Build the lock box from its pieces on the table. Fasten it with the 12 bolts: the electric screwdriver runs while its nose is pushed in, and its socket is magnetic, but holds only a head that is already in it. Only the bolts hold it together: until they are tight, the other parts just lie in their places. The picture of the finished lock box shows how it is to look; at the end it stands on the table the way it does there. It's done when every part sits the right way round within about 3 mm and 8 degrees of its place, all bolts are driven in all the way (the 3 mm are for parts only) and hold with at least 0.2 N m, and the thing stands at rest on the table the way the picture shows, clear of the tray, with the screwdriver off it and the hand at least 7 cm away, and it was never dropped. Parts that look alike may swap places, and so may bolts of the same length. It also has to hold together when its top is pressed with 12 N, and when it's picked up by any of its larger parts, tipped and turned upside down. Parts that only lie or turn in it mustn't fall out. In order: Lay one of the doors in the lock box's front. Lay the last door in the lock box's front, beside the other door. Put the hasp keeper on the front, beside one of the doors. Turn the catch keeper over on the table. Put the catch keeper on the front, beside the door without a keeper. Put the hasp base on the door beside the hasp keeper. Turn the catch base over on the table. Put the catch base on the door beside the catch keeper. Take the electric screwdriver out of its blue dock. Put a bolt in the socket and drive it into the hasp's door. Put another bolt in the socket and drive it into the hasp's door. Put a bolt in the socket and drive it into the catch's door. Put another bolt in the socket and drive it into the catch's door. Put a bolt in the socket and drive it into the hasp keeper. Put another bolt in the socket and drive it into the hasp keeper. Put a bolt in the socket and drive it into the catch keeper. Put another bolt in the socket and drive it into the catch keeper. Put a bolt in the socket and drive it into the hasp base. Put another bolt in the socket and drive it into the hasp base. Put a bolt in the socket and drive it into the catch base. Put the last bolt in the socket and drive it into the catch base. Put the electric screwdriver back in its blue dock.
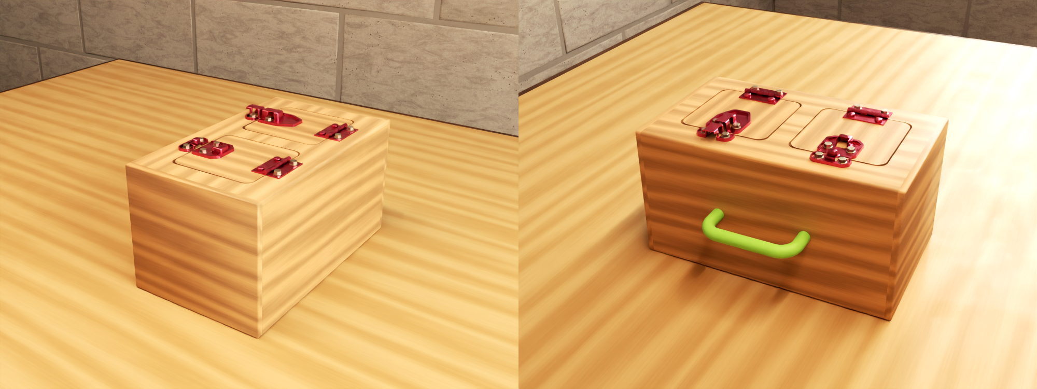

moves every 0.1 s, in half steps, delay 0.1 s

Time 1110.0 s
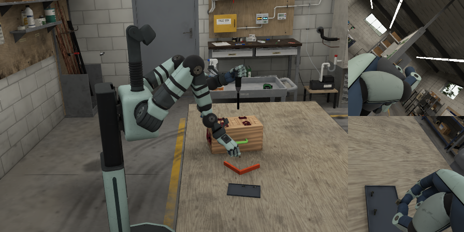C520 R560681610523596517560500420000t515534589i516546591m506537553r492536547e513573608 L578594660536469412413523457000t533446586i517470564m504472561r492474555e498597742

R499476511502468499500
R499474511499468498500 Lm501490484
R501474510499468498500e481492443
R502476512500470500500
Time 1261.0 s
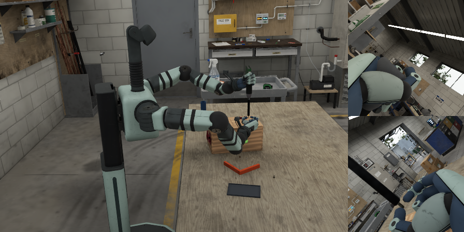C520 R587659675492482598600500508006t515526590i515553591m505536561r492534554e536629587 L587604662498470405403523494000t533447586i516470564m505472561r492474555e507611736

R497500497m500500501 L496494499
R497502491 L497490503
R497506480498500501500 L498488507
R495508466491500499500t499502500i500498500 L499490515500496500500
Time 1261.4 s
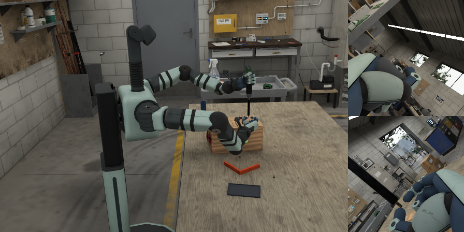C520 R587660674492482598600500508006t515526590i515553591m505536562r492534555e536630586 L587604662498469405403523494000t533447586i516470564m505472561r492474555e506611736

R492510452482498498500t500502500 L502496525502492499500m500490484
R489516436472496497500t500505498i501496498m500500498r500500498 L504506539502486499500
R484522421458494495500t501507497i501493497m500500497 L507518552500482500500
R478524408447494493500r500500497 L513528563500480500500
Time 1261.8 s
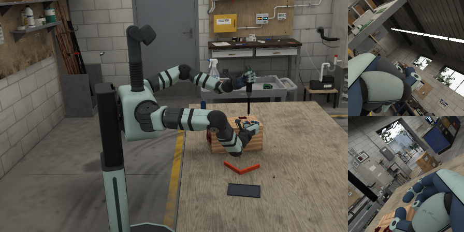C520 R586664662490498599600500510001t515529589i515550590m505536561r492534554e532621576 L589604669505470405403523487000t533447586i516470564m504472561r492474555e505610740

R476526405441494493500t501504499m500500497 L517534568502480499500
R478528404438492491500t499496503i499504503m500500502r500500502 L519536570501478497500i501494478
R478526404437492489500m500501503r500500503 L519538570499476498500
R476526405437492489500 L518538566500478500500
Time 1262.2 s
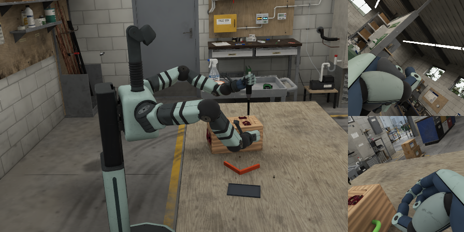C520 R582671641487540590599500515000t515532589i516548590m505536560r492534553e522603567 L594612683520469407407524472000t533447586i517470564m504472561r492474555e503615745

R473526408437492489500 L514536561500480500500
R474526410437494487500m500500501 L511532553500484500500
R476526409437494487500 L510528541500486500500
R480524414441492488500 L505522528500490500500
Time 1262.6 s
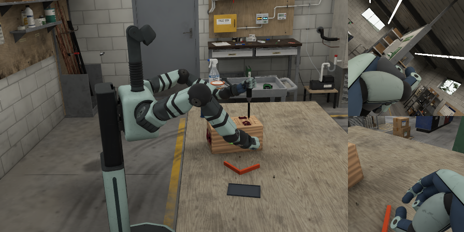C520 R576679620488577563598500519002t514529590i515550592m505537562r492534555e515588571 L598620695533469411412523460000t533447586i517470564m504472561r492474555e503620747

R483520425449492487500 L501512515
R487518441459494491500 L500506506r501489486
R489512461473498494500
R493506479484498497500 Lm501490484
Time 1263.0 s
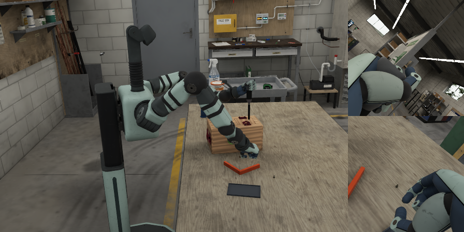C520 R573684604492594533597500524003t514529591i515551592m505536562r492534555e514582577 L599623698535469412413523457000t533447586i517470564m504472561r492474555e503622747

R495502491493500498500
R497500499497500499500
hold
hold
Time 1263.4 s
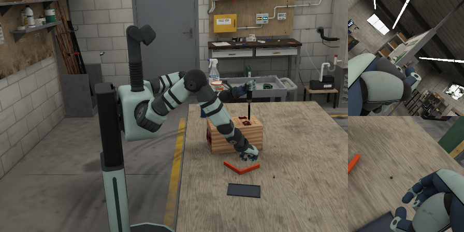C520 R573685602493596528597500524003t514529591i515551592m505536562r492534555e514582577 L599623698535469412413523457000t533447586i517470564m505472561r492474555e503622747

hold
hold
hold
hold
Li500493478
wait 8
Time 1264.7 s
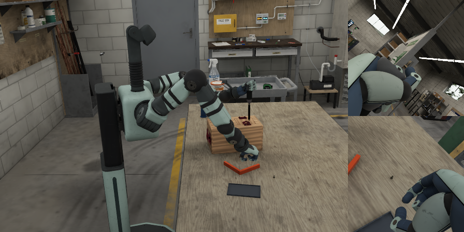C520 R573685602493596528597500524003t514529591i515551592m505536562r492534555e514582578 L599623698535469412413523457000t533447586i516470564m505472561r492474555e503622747

hold
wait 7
L496498501
L496502501
L494506502
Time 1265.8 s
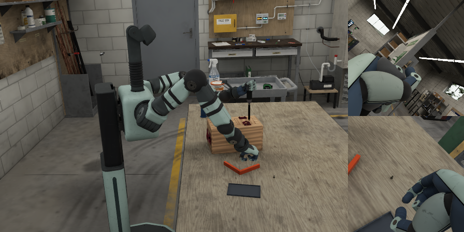C520 R573685602493596528597500524003t514529591i515551592m505536562r492534555e514582578 L599623698535469412413523457000t533447586i516470564m505472561r492474555e503622747

L494508502
L494506502
L496502501
Li501494478
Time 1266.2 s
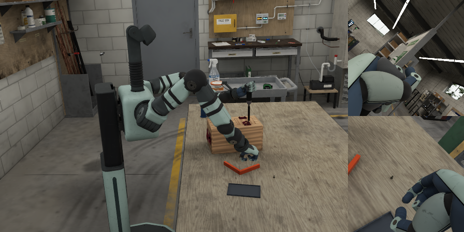C520 R573685602493596528597500524003t514529591i515551592m505536562r492534555e514582578 L599625698535469412413523457000t533447586i516470564m505472561r492474555e503623747

hold
hold
hold
Lm500489485r500489486
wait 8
Lm501490484
hold
Lr501489487
hold
hold
Li500493478
hold
hold
hold
hold
hold
hold
L496498501
L494500502
L494502500
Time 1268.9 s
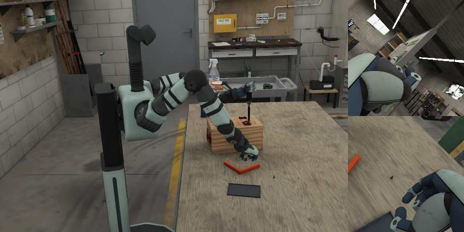C520 R573685602493596528597500524003t514529591i515551592m505536562r492534555e514582578 L599625699535469412413523457000t533447586i516470564m505472561r492474555e503623747

L496502499
L496502499r501489486
L496502499
hold
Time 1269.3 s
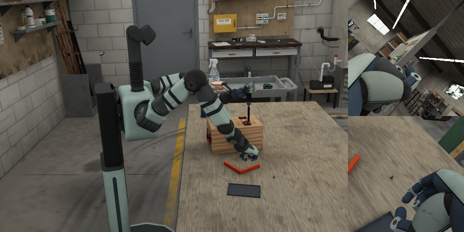C520 R573685602493596528597500524003t514529591i515551592m505536562r492534555e514582578 L599627698535469412413523457000t533447586i516470564m505472561r492474555e503624747

hold
hold
hold
hold
hold
hold
Li501494478
hold
hold
hold
Lr502489486
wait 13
Li500493478m500490483
Lr501489486
L496498501
L496500501
L497502499
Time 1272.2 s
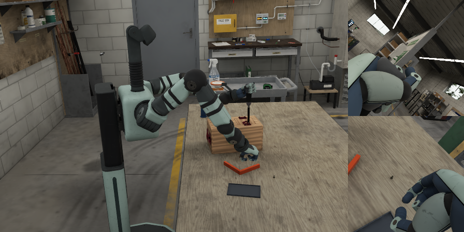C520 R573685602493596528597500524003t514529591i515551592m505536562r492534555e514582578 L599627698535469412413523457000t533447586i516470564m504472561r492474555e503624747

L497504499
L496504499
L496508499
L498510501501500502500
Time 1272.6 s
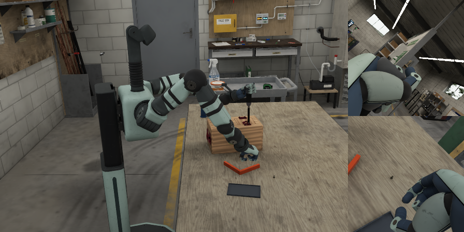C520 R573685602493596528597500524003t514529591i515551592m505536562r492534555e514582578 L599627698535469412413524457000t533447586i516470564m504472561r492474555e504625747

L500512500
L500512500m501490484
hold
L498510501
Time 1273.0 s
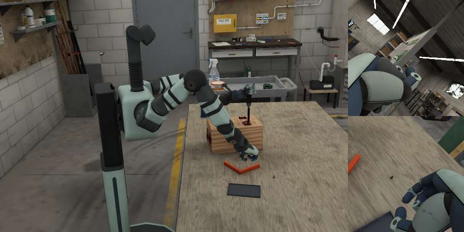C520 R573685602493596528597500524003t514529591i515551592m505536562r492534555e514582578 L599628698536469412413523457000t533447586i516470564m505472561r493474555e504625747

hold
L498510501
L498510501
hold
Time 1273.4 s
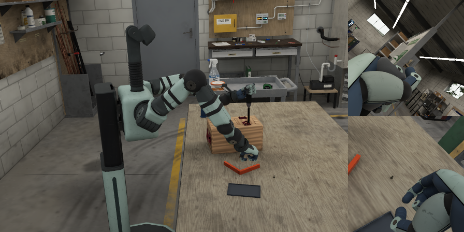C520 R573685602493596528597500524003t514529591i515551592m505536562r492534555e514582578 L599628698536470412413523457000t533447586i516470564m505472561r493474555e504625747

L498510501
hold
L498510501
L496512501
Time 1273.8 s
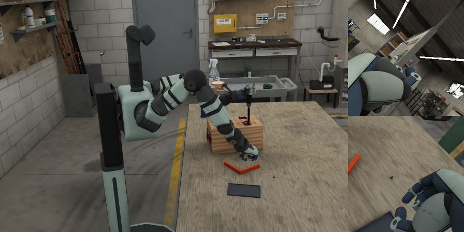C520 R573685602493596528597500524003t514529591i515551592m505536562r492534555e514582578 L599629698536470412413523457000t533447586i516470564m505472561r493474555e504626747

hold
L499512503
Li501494478
Lm500490484
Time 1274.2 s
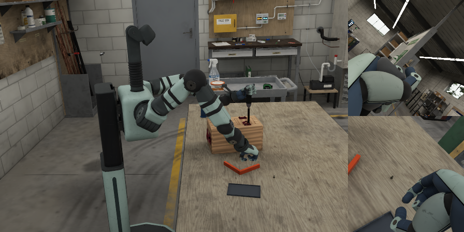C520 R573685602493596528597500524003t514529591i515551592m505536562r492534555e514582578 L599629698536470412413524457000t533447586i516470564m505472561r493474555e504626747

hold
hold
hold
hold
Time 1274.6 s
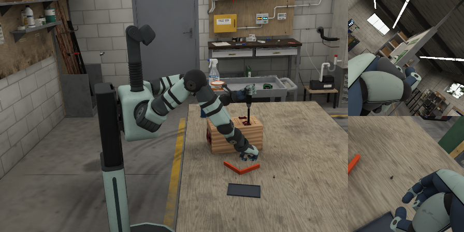C520 R573685602493596528597500524003t514529591i515551592m505536562r492534555e514582578 L599629698536470412413523457000t533447586i517470564m504472561r493474555e504626747

hold
L496510501
hold
hold
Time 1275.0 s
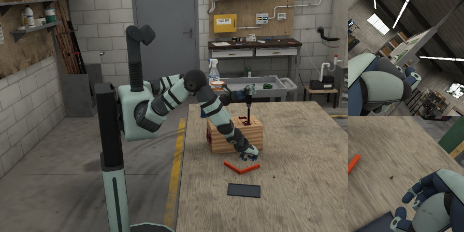C520 R573685602493596528597500524003t514529591i515551592m505536562r492534555e514582578 L599629698536470412413524457000t533447586i517470564m504472561r492474555e504626747

L498510501
hold
L498510501
hold
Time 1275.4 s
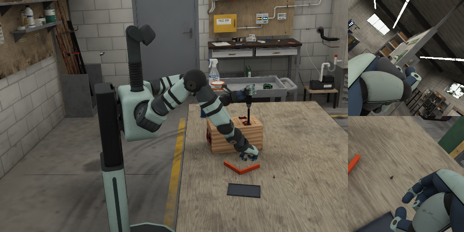C520 R573685602493596528597500524003t514529591i515551592m505536562r492534555e514582578 L599630698536470412413524457000t533447586i517470564m504472561r492474555e504626746

hold
Lm501490484
hold
Li500493478
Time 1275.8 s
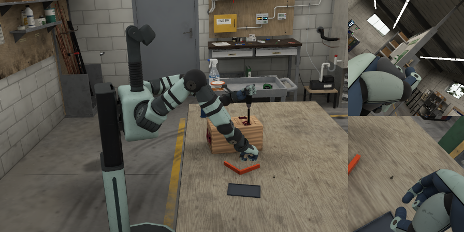C520 R573685602493596528597500524003t514529591i515551592m505536562r492534555e514582578 L599630698536470412413524457000t533447586i517470564m505472561r493474555e504626746

hold
hold
hold
hold
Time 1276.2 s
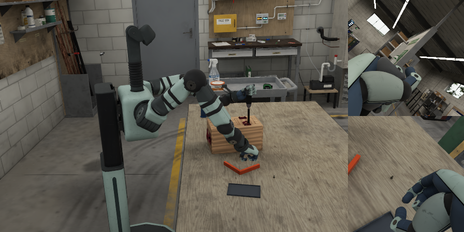C520 R573685602493596528597500524003t514529591i515551592m505536562r492534555e514582578 L599630698536470412413524457000t533447586i516470564m505472561r493474555e504626746

hold
hold
hold
hold
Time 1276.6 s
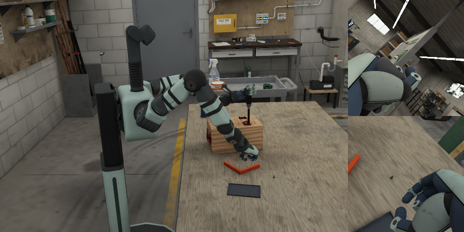C520 R573685602493596528597500524003t514529591i515551592m505536562r492534555e514582578 L599630698536470412413524457000t533447586i516470564m505472561r493474555e504626746

hold
hold
Lr500489486
Lm500490484
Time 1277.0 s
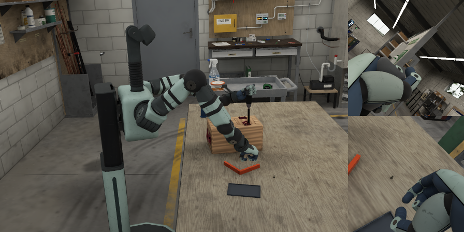C520 R573685602493596528597500524003t514529591i515551592m505536562r492534555e514582578 L599630698536470412413524457000t533447586i516470564m505472561r492474555e504626746

hold
hold
hold
hold
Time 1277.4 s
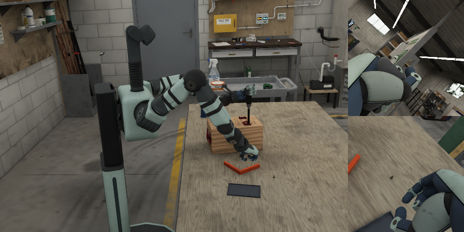C520 R573685602493596528597500524003t514529591i515551592m505536562r492534555e514582578 L599630698536470412413524457000t533447586i516470564m504472561r492474555e504626746

hold
hold
hold
hold
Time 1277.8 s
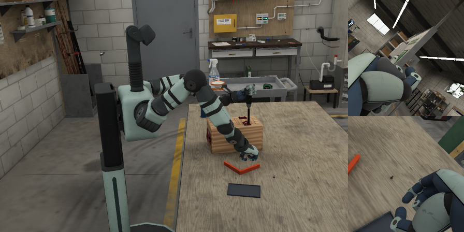C520 R573685602493596528597500524003t514529591i515551592m505536562r492534555e514582578 L599630698536470412413524457000t533447586i516470564m504472561r492474555e504626746

hold
hold
Lr501489486
hold
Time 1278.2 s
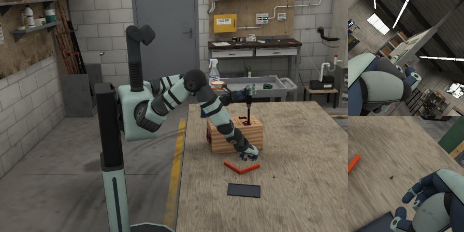C520 R573685602493596528597500524003t514529591i515551592m505536562r492534555e514582578 L599630698536470412413524457000t533447586i516470564m504472561r492474555e504626746

hold
hold
hold
hold
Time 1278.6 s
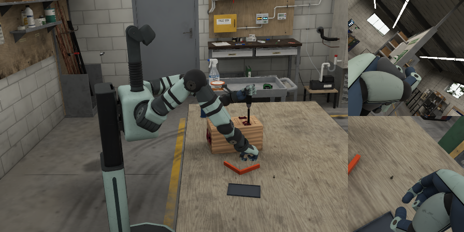C520 R573685602493596528597500524003t514529591i515551592m505536562r492534555e514582578 L599630698536470412413524457000t533447586i516470564m504472561r492474555e504626746

hold
Li501494478
hold
Lm501490484
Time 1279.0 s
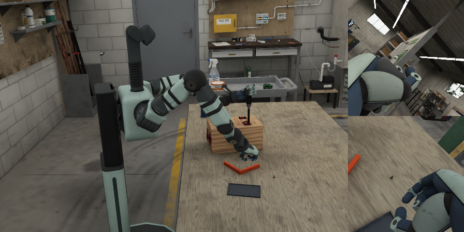C520 R573685602493596528597500524003t514529591i515551592m505536562r492534555e514582578 L599630698536470412413524457000t533447586i517470564m504472561r492474555e504626746

hold
hold
hold
hold
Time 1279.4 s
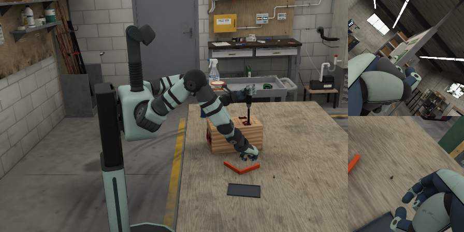C520 R573685602493596528597500524003t514529591i515551592m505536562r492534555e514582578 L599630698536470411413524457000t533447586i517470564m505472561r492474555e504626746

hold
hold
hold
hold
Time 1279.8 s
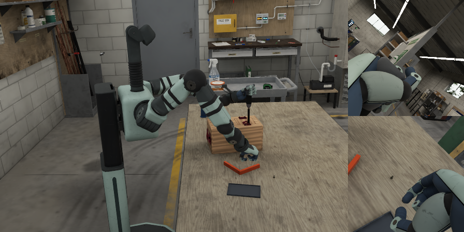C520 R573685602493596528597500524003t514529591i515551592m505536562r492534555e514582578 L599630698536470411413524457000t533447586i517470564m505472561r492474555e504626746

hold
hold
hold
hold
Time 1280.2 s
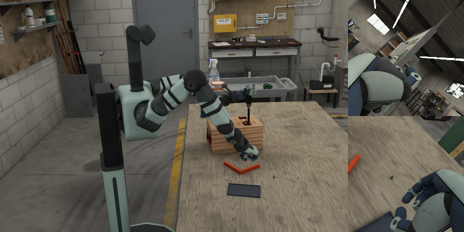C520 R573685602493596528597500524003t514529591i515551592m505536562r492534555e514582578 L599630698536470411413524457000t533447586i517470564m505472561r492474555e504626746

hold
Li500493478
L497506503
L497504505
